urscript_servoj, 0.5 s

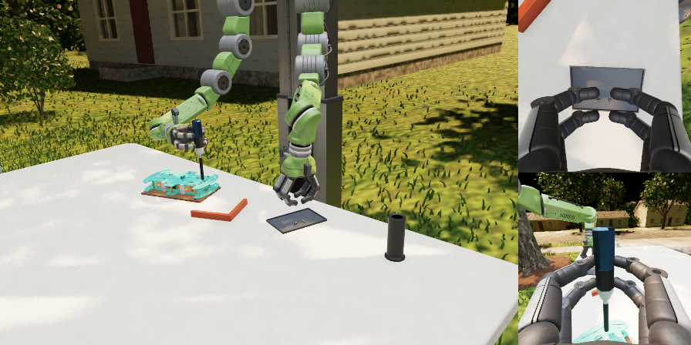R joints -2 6 24 41 125 -104 14, 504 68 199, 5 100 2, 100 -5 -1, 21, tips 19 -18 145, 18 18 145, -18 18 145, -18 -18 144. L joints 37 -1 59 24 39 -104 -19, 441 435 61, 0 -14 -99, -97 24 -3, 13, tips 18 14 131, 18 -15 131, -18 -14 131, -18 14 131. Torso joints 797. Base. Camera 1262 1208 550, -63 -70 -33, -73 68 -5
servoj([-0.0349, 0.1032, 0.4263, 0.7110, 2.1789, -1.8134, 0.2399]) # right
rq_move(213) # right
set_thumb([0.019, -0.018, 0.145]) # right
set_index([0.018, 0.018, 0.145]) # right
set_middle([-0.018, 0.018, 0.145]) # right
set_ring([-0.018, -0.018, 0.144]) # right
servoj([0.6484, -0.0256, 1.0243, 0.4132, 0.6843, -1.8127, -0.3364]) # left
rq_move(229) # left
set_thumb([0.018, 0.014, 0.131]) # left
set_index([0.018, -0.015, 0.131]) # left
set_middle([-0.018, -0.014, 0.131]) # left
set_ring([-0.018, 0.014, 0.131]) # left
set_torso([0.797])
set_base([0.000, 0.000, 0.0000])

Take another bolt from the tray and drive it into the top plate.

servoj([-0.0355, 0.1038, 0.4254, 0.7102, 2.1791, -1.8129, 0.2390]) # right
rq_move(243) # right
set_thumb([0.019, 0.007, 0.132]) # right
set_index([0.017, -0.016, 0.126]) # right
set_middle([-0.019, -0.017, 0.125]) # right
set_ring([-0.019, 0.018, 0.123]) # right
servoj([0.7342, 0.1037, 0.9410, 0.3246, 0.6774, -1.7667, -0.1638]) # left
set_thumb([0.018, 0.015, 0.131]) # left
set_index([0.018, -0.014, 0.130]) # left
set_middle([-0.018, -0.014, 0.130]) # left
set_ring([-0.018, 0.014, 0.130]) # left
set_base([0.000, 0.000, -0.0001])
